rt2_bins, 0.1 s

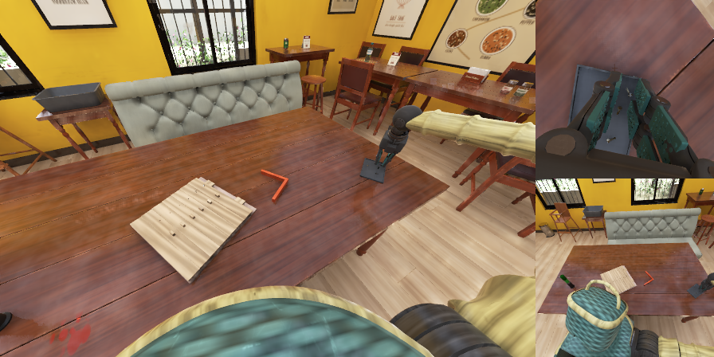R 674 -671 40, 17 -17 -97, -70 -71 0, 20. Base. Camera 131 -21 551, 71 -14 -69, -20 -98 0

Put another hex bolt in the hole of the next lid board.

0 128 128 128 127 128 128 209 128 128 128
